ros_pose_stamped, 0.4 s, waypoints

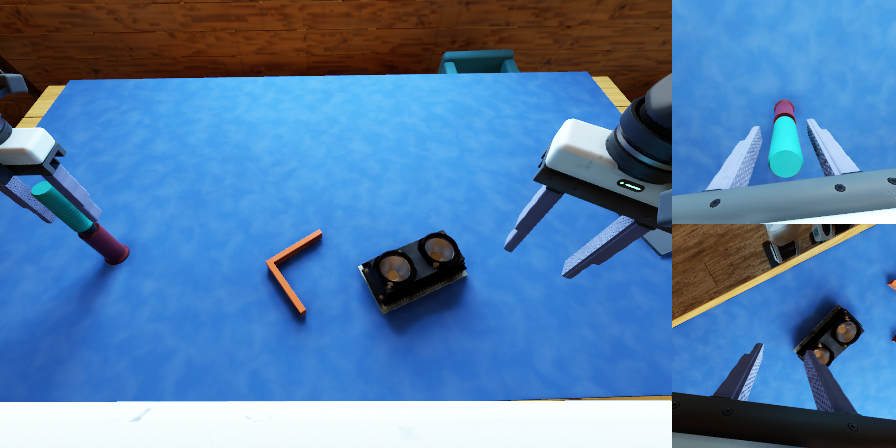R 340 -260 246, 0 0 -100, 53 85 0, 60. L 474 462 146, -1 -1 -100, 3 -100 1, 66. Base. Head 0 56. Camera 141 0 605, 56 0 -83, 0 -100 0
right_pose: {position: {x: 0.3399, y: -0.2605, z: 0.2457}, orientation: {x: -0.276, y: -0.961, z: 0.001, w: 0.002}}
right_gripper: {position: 0.0604}
left_pose: {position: {x: 0.4743, y: 0.4615, z: 0.1462}, orientation: {x: 1.000, y: 0.017, z: -0.005, w: 0.003}}
left_gripper: {position: 0.0662}
base: {forward: 0.0000, left: 0.0000, turn_left: 0.000}
head: {pan: -0.002, tilt: 0.977}

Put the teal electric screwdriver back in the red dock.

right_pose: {position: {x: 0.3399, y: -0.2606, z: 0.2458}, orientation: {x: -0.276, y: -0.961, z: 0.001, w: 0.002}}
left_pose: {position: {x: 0.4735, y: 0.4613, z: 0.1481}, orientation: {x: 1.000, y: 0.016, z: -0.005, w: 0.002}}
